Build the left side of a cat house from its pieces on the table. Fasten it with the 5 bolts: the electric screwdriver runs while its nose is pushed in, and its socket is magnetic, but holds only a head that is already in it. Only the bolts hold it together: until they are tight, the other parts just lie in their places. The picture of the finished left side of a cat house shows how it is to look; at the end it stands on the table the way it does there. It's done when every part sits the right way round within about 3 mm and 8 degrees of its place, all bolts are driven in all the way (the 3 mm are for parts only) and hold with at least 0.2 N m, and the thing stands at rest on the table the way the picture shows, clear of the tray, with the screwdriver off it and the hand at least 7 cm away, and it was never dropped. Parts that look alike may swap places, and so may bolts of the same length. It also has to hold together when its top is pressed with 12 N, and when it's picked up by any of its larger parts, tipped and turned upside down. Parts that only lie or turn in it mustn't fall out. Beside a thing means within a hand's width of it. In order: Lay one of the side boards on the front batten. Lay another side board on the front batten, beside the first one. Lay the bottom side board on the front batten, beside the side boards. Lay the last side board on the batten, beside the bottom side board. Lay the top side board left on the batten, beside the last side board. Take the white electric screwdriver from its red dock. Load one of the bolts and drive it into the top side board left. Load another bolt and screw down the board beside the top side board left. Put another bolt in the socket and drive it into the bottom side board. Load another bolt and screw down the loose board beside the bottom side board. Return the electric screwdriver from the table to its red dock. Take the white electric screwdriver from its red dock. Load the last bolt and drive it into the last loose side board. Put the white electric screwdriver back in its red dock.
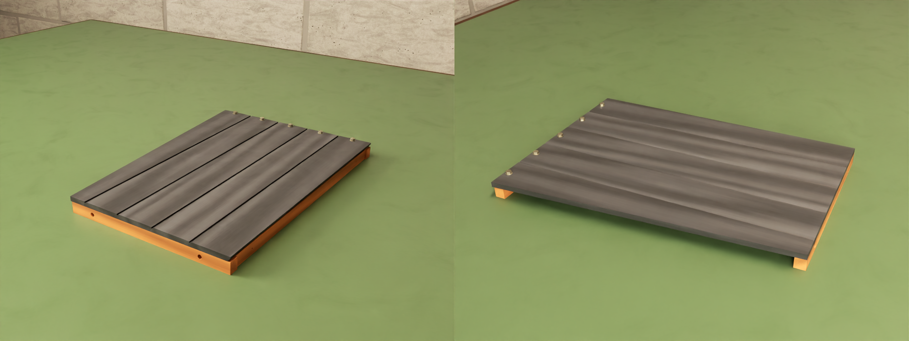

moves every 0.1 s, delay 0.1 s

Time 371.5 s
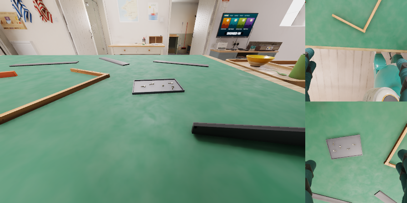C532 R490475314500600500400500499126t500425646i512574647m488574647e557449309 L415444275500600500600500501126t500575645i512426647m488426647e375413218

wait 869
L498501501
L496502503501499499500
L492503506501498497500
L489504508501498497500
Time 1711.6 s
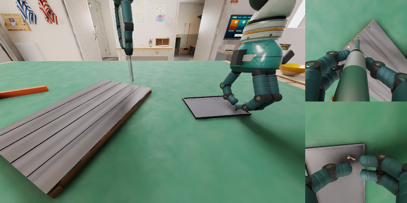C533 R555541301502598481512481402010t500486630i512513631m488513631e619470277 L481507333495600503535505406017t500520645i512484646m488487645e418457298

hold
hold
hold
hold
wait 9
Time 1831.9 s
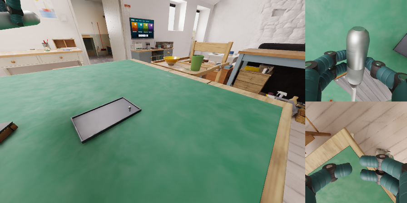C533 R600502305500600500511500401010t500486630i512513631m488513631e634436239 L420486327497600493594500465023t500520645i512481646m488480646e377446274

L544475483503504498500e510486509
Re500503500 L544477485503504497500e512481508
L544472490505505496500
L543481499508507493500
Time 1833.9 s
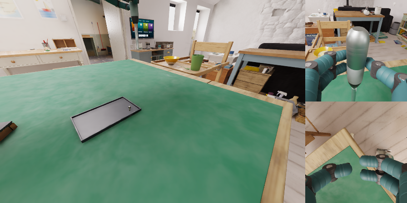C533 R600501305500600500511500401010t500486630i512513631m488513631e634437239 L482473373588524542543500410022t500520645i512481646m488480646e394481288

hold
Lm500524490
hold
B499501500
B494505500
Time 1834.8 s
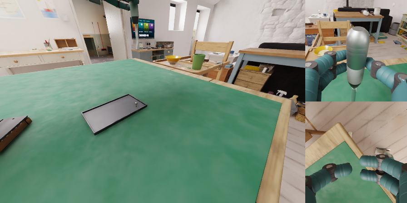C533 R602505299500600500511500401010t500486630i512513631m488513631e636441233 L484477367588524542543500410022t500520645i512481646m488480646e395485281

B465531500
B462533500
B460535500
Lt500471486 B460535500
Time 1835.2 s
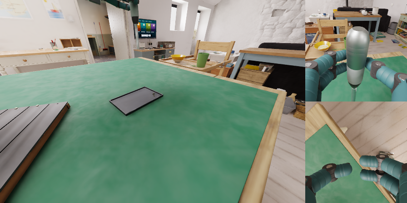C533 R596502301500600500512500401010t500486630i512513631m488513631e631438235 L478474368587524542544500410022t500520645i512481646m488480646e390482282

B461534500
B463533500
B466530500
B470526500
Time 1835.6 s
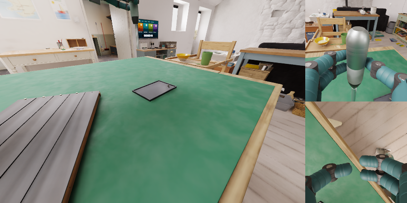C533 R596503302500600500512500401010t500486630i512513631m488513631e631439236 L478475370588523542543500410022t500520645i512481646m488480646e390483284

B475522500
L502500501 B481517500
B487511500
B494505501
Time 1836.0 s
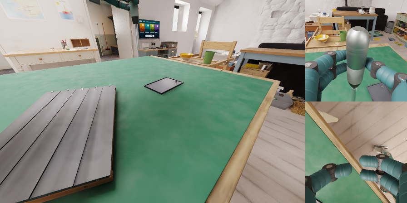C533 R600503302500600501511501401010t500486630i512513631m488513631e635439236 L483475371588523541543500410022t500520645i512481646m488480646e394483286

B498502501
B499503502
B498506505
B496509507
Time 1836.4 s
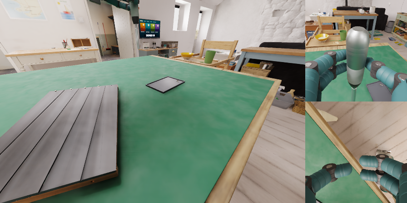C533 R600503304500600500511500401010t500486630i512513631m488513631e634439237 L482475372588524542543500410022t500520645i512481646m488480646e393483286

B494512509
B492514511
B491517513
B490520515
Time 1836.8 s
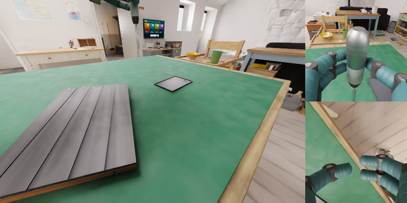C533 R597505305500600500513500401010t500486630i512513631m488513631e632441239 L478477371587524543545500410022t500520645i512481646m488480646e391485284

B490522517
B489523519
B487525521
B486528522
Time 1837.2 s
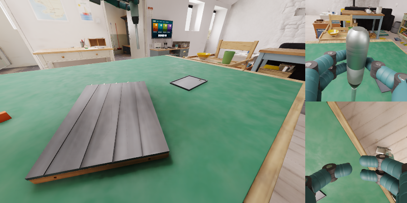C533 R592507304500600500514500401010t500486630i512513631m488513631e629442239 L473478369586524544546500411022t500520645i512481646m488480646e387486280

B485530523
B484532525
B483533526
B483534527
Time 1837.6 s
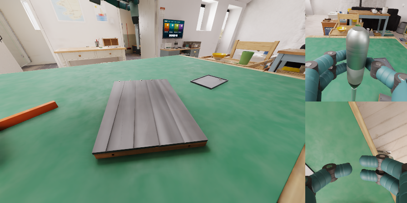C533 R594503307500600500514500401010t500486630i512513631m488513631e630438242 L474474372587524544545500411022t500520645i512481646m488480646e388482284

B482535528
B481537529
B481538530
B481538531
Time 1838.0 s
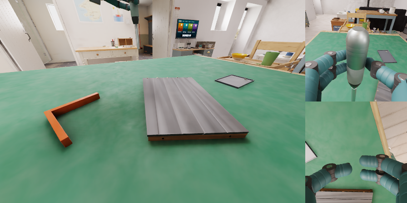C533 R591508303500600500514500401010t500486630i512513631m488513631e628443238 L472479368587523544546500411022t500520645i512481646m488480646e386487280

B480539531
B480539531
B480539531
B480539531
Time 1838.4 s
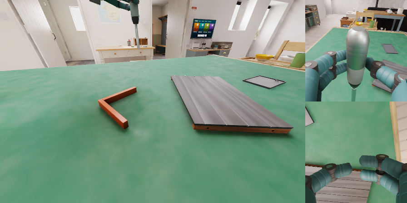C533 R592501305500600500514500401010t500486630i512513631m488513631e628436239 L472472369587523544545500411022t500520645i512481646m488480646e386480281

B480540531
Li500521492 B480539531
B480538531
B481537530
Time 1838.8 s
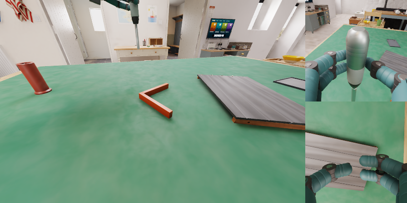C533 R594502306500600500515500401010t500486630i512513631m488513631e631437241 L474473370586523545546500411022t500520645i512481646m488480646e388481282

Li500522491 B482536528
B482535527
B483534527
B484533526
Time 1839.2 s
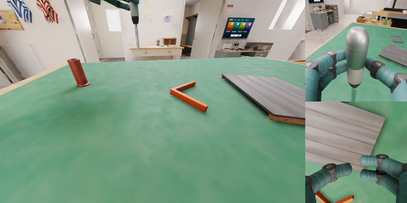C533 R594503307500600500515500401010t500486630i512513631m488513631e631439243 L474475371586523545546500411022t500520645i512481646m488480646e389483282

B485531525
B485529523
B486527521
B488525519
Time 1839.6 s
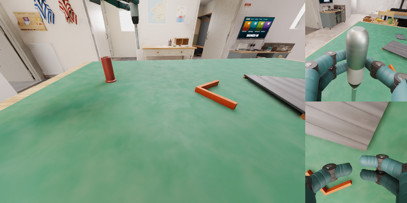C533 R595503306500600500514500401010t500486630i512513631m488513631e631439241 L476475372587523544545500411022t500520645i512481646m488480646e389483284

B489523518
B490520517
B491518515
B492516512
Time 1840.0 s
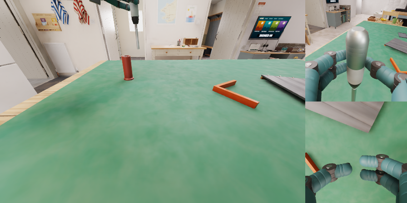C533 R599502304500600500513500401010t500486630i512513631m488513631e635438239 L481474371587523543544500410022t500520645i512481646m488480646e393482284

B494513510
B495510508
B496507506
B498505504
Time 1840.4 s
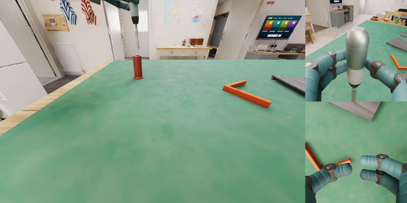C533 R600503306500600500512500401010t500486630i512513631m488513631e635439241 L481475373587523543544500410022t500520645i512481646m488480646e394483287

hold
hold
hold
hold
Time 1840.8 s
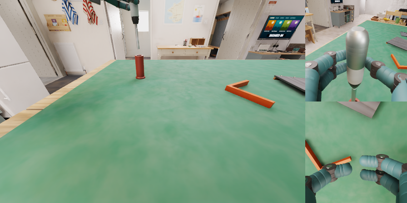C533 R601505311500600500512500401010t500486630i512513631m488513631e637441245 L483477378587524543544500410022t500520645i512481646m488480646e395485291

hold
hold
hold
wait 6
L502500499
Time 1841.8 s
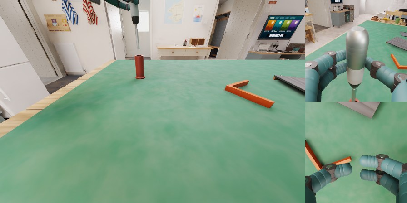C533 R601503307500600500512500401010t500486630i512513631m488513631e636439241 L483474374587524543544500410022t500520645i512481646m488480646e395483287

L505500499500501500500
L505499499
L503499499
hold
